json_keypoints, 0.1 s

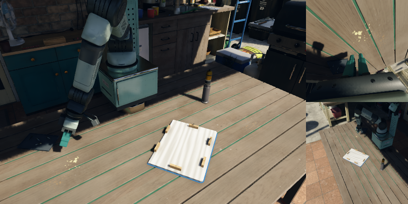R 201 -410 82, -3 -46 -89, 91 -39 17, 13. Camera 930 -479 697, -69 47 -55, 56 83 1
{"arm": {"points": [205.4, -355.1, 187.9, 186.2, -404.0, 78.8, 216.2, -416.9, 84.3]}}

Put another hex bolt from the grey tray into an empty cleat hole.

{"arm": {"points": [166.9, -378.1, 178.2, 141.0, -436.0, 75.0, 171.8, -447.5, 79.0]}}
